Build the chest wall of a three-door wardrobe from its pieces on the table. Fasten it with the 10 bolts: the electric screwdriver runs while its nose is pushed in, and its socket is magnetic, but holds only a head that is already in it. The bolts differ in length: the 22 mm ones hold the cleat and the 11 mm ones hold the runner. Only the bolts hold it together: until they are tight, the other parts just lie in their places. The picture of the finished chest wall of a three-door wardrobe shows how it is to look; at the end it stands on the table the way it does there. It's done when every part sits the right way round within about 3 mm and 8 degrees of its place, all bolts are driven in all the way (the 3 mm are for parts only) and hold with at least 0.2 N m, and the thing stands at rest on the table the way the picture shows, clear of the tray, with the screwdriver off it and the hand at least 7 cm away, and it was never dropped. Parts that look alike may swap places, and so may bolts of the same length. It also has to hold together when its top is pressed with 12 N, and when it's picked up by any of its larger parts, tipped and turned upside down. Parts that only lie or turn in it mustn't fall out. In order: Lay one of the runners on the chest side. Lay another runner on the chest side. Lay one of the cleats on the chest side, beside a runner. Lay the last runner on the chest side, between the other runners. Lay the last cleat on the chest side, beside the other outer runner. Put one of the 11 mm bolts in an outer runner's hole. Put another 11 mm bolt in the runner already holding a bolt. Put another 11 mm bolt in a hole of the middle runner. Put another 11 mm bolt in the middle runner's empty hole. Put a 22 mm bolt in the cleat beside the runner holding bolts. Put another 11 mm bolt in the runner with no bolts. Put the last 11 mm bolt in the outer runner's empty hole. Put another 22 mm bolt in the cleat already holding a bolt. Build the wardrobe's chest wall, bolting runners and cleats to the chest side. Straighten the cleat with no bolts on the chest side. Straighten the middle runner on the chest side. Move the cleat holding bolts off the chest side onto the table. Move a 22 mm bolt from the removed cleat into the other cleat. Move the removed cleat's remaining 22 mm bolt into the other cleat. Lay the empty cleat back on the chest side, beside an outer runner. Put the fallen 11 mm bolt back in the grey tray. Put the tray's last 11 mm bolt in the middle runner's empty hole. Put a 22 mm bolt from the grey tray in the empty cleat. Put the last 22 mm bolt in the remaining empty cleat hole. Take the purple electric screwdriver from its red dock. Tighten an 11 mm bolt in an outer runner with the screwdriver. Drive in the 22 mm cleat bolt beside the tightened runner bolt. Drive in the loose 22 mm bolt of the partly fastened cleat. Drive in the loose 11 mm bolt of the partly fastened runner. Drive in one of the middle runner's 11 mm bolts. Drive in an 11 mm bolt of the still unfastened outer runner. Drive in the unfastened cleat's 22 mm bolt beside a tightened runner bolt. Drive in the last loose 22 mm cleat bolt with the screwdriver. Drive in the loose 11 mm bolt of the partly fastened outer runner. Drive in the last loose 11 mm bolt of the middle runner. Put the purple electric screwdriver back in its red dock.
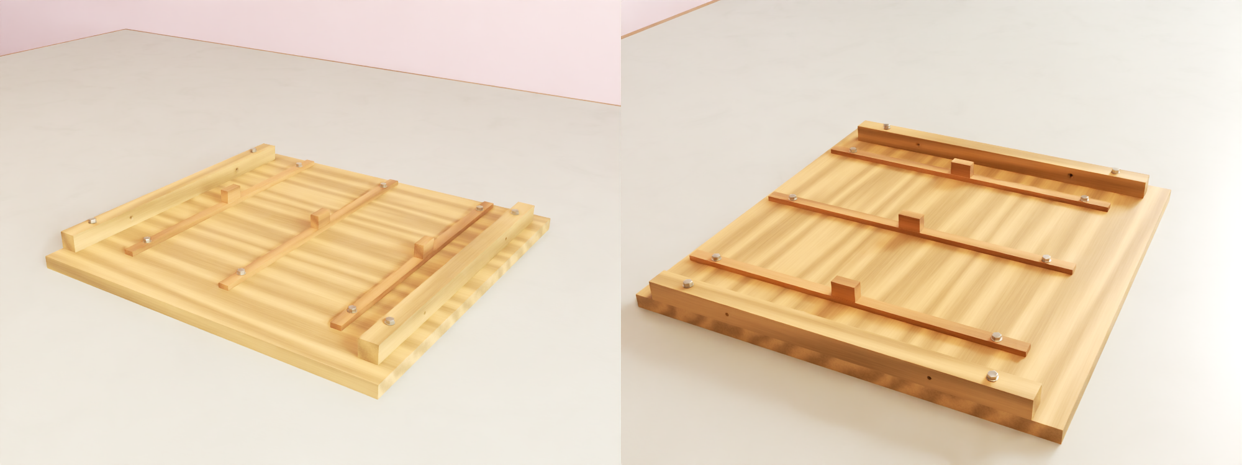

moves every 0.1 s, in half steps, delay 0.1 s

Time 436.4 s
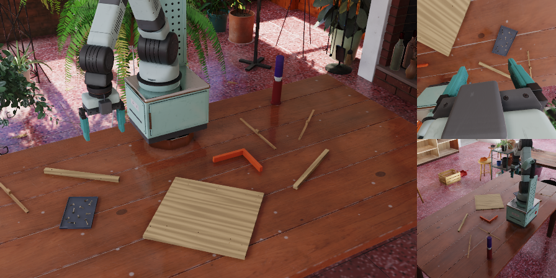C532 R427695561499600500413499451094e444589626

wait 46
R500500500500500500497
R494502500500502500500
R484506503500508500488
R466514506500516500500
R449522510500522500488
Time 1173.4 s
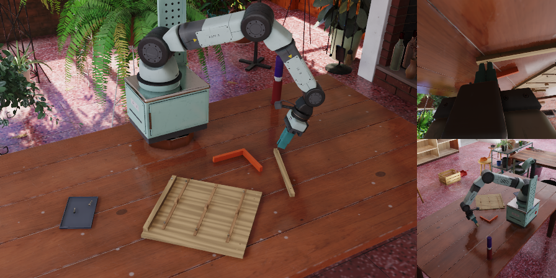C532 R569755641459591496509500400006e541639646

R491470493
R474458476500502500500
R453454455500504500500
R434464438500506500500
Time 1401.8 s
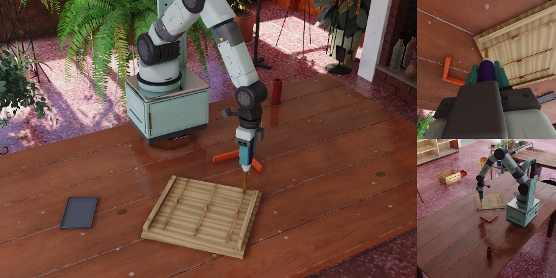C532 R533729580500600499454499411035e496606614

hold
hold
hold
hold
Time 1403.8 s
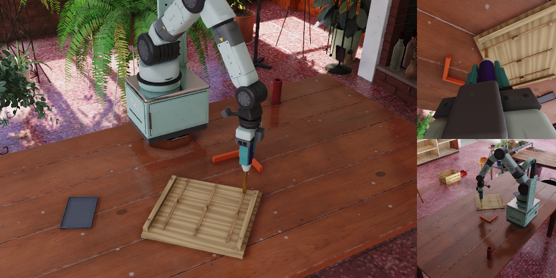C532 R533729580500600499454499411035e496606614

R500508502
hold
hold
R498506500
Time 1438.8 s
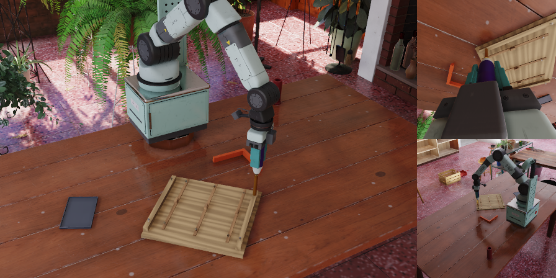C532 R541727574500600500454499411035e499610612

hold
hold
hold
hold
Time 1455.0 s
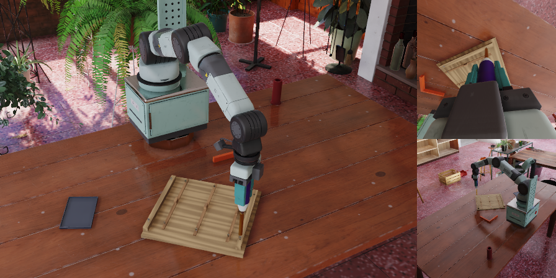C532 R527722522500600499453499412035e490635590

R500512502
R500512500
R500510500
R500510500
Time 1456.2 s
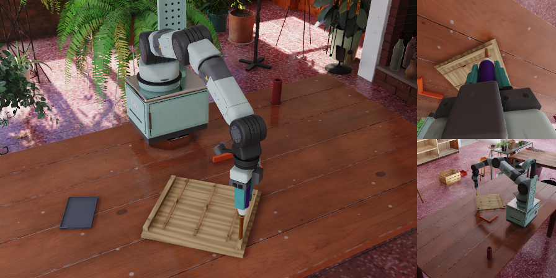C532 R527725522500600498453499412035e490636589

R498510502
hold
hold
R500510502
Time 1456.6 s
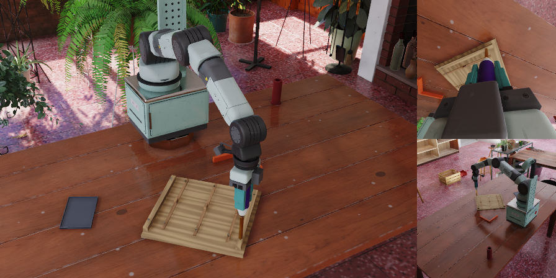C532 R527725522500600499453499412035e490636589

hold
hold
hold
hold
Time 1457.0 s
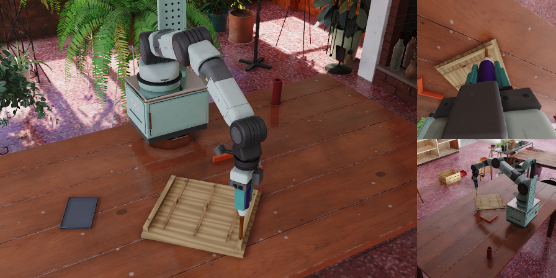C532 R527726522500600499453499412035e490637589

hold
hold
Re506502502
hold
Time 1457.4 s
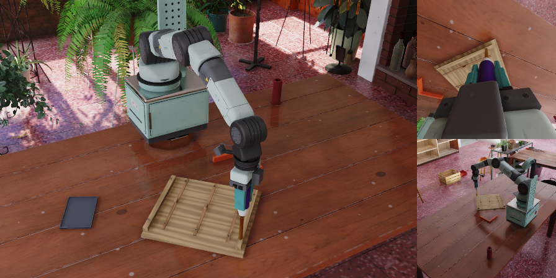C532 R527726522500600499453499412035e490637589

hold
hold
R498508502
hold
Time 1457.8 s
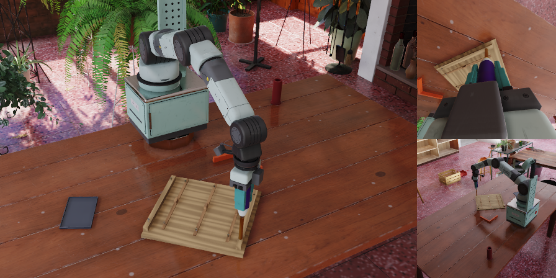C532 R527726522500600499454499411035e491637589

R498510502
hold
hold
hold
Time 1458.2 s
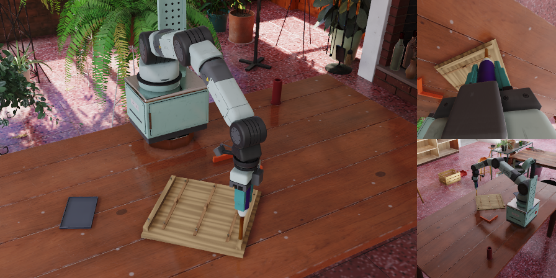C532 R527726522500600499454499411035e491637589

R498510502
hold
hold
hold
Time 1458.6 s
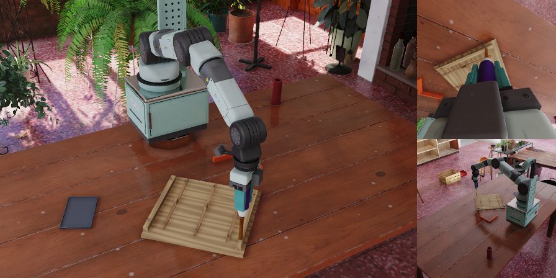C532 R527726522500600499454499411035e491637589

R500510502
hold
hold
R498510502
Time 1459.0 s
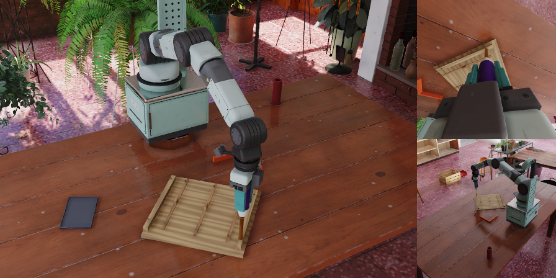C532 R527727522500600499454499411035e491637589

hold
hold
hold
hold
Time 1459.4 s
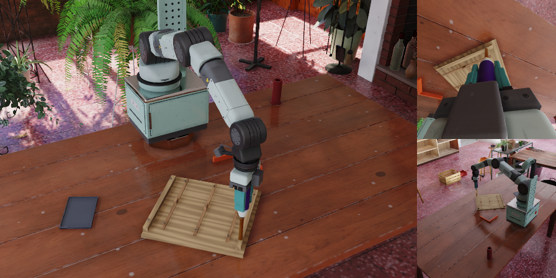C532 R527727522500600499454499411035e491637589

R498510502
hold
hold
hold
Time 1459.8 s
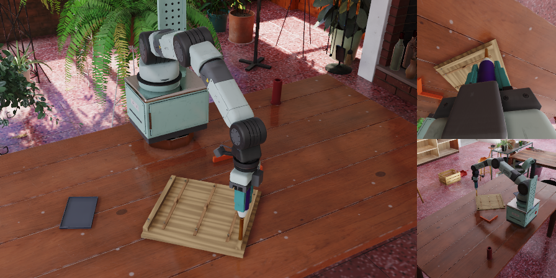C532 R527727522500600499454499411035e491637589

hold
hold
hold
hold
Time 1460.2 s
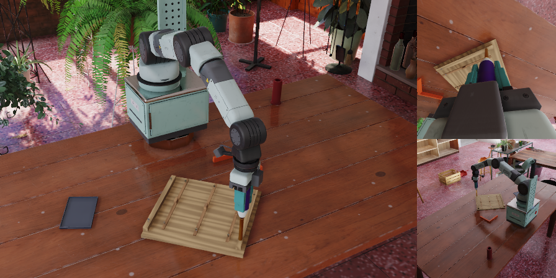C532 R527727522500600499454499411035e491637589

hold
R500510502
hold
hold
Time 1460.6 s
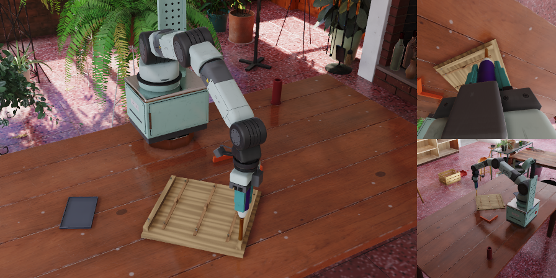C532 R527727522500600499454499411035e491638589

hold
R498510502
hold
hold
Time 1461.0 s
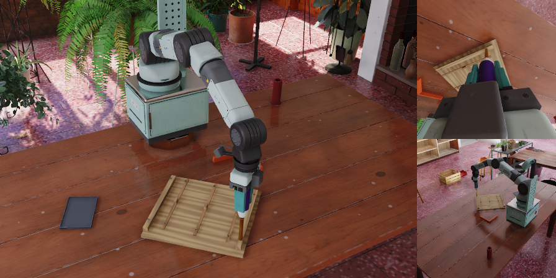C532 R527727522500600499454499411035e491638589

hold
hold
hold
hold
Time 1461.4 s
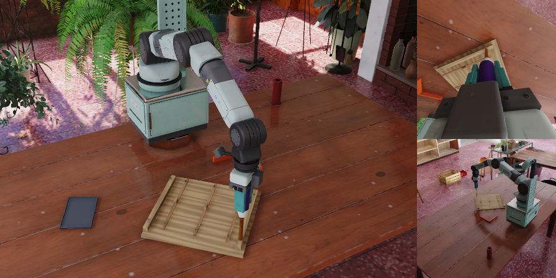C532 R527727522500600499454499411035e491638589

hold
hold
R500508502
R500500502
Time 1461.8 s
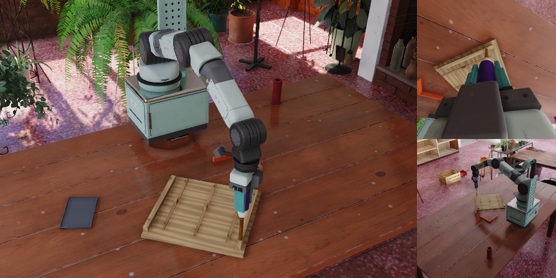C532 R527727522500600499454499411035e491638589

R498498504
R498500504
hold
hold
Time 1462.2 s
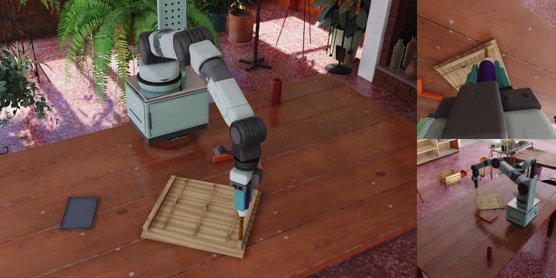C532 R527726522500600499454499411035e491637589

hold
hold
hold
hold
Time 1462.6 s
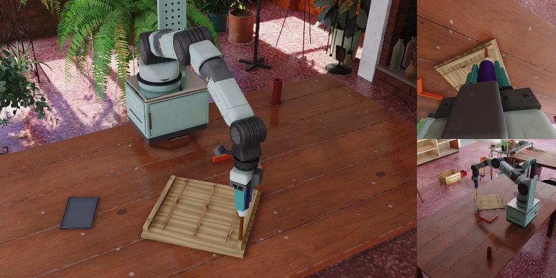C532 R527726522500600499454499411035e491637589

R498506502
R498510502
R500512502
hold
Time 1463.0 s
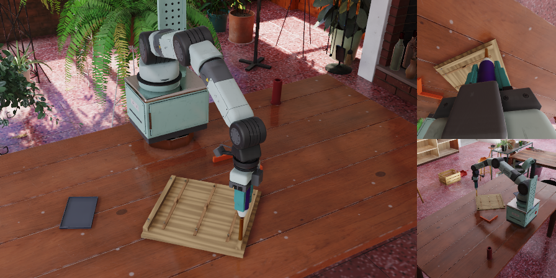C532 R527727522500600499454499411035e491637589

hold
R498510502
hold
hold
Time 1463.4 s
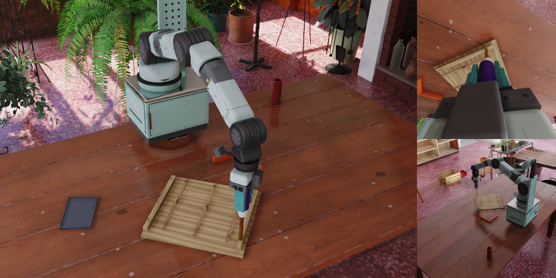C532 R527727522500600499454499411035e491637589

hold
hold
hold
hold
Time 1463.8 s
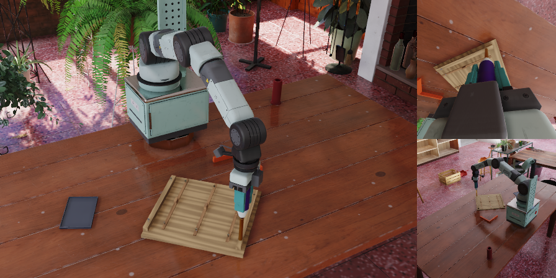C532 R527727522500600499454499411035e491637589

hold
hold
hold
hold
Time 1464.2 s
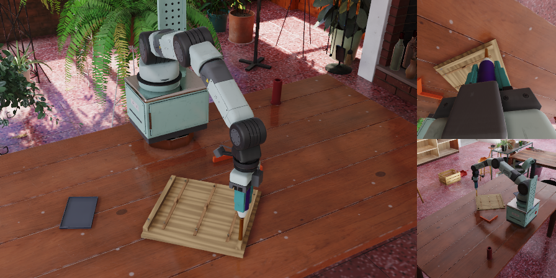C532 R527727522500600499454499411035e491637589

R500506502
R500502502
R500500502
R498502502500496500500
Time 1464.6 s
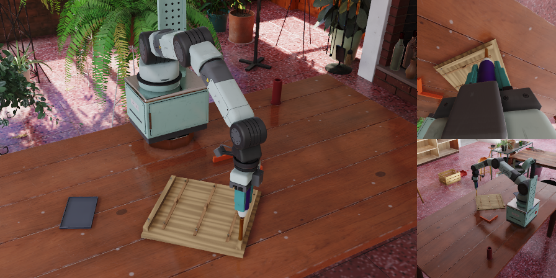C532 R527726522500600499454499411035e491637589

hold
R498502502502496500500
R498502502502496500500
hold
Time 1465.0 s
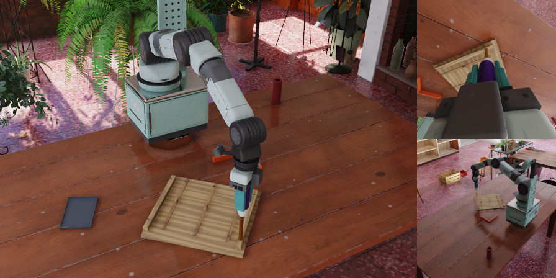C532 R527726522500600499456499410035e490637589

hold
hold
hold
hold
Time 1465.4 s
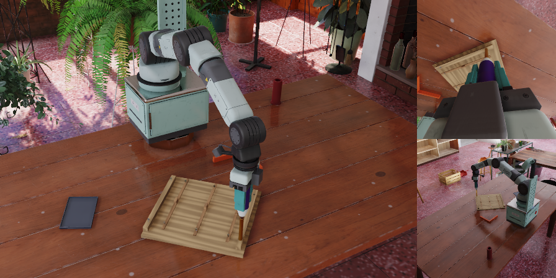C532 R527726522500600499457499410035e490637589

hold
hold
R500492502500498502500
R498476502
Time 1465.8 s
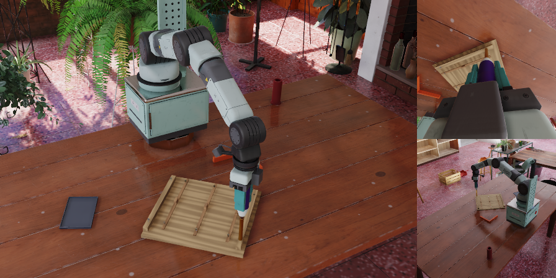C532 R527726522500600499457499410035e490637589

R498470502502498502500
R498480500502498500500
hold
hold
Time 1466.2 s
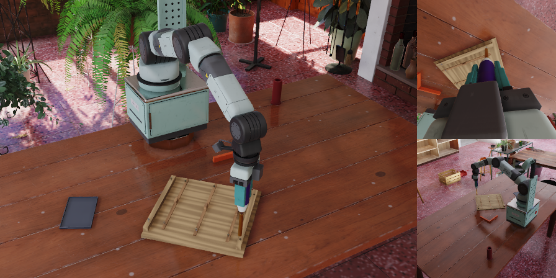C532 R526722522499600500458499409035e490635590

hold
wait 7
R498496502
R494492504
R487492509500504500500
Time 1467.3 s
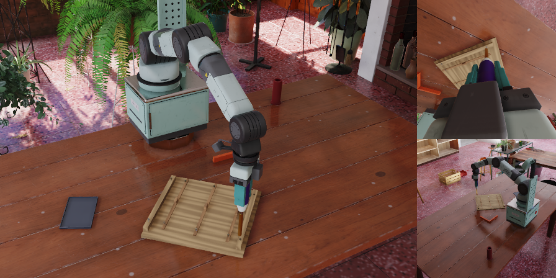C532 R526722523500600499458499409035e490635590

R481496515500508500500
R483502515500508500500
R489506511500506500500
R494504504
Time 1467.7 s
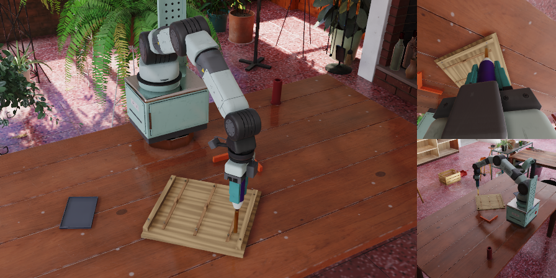C532 R523722525500600499454499411035e488630591

hold
R500498500
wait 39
R496500502
R489502509
R483504513
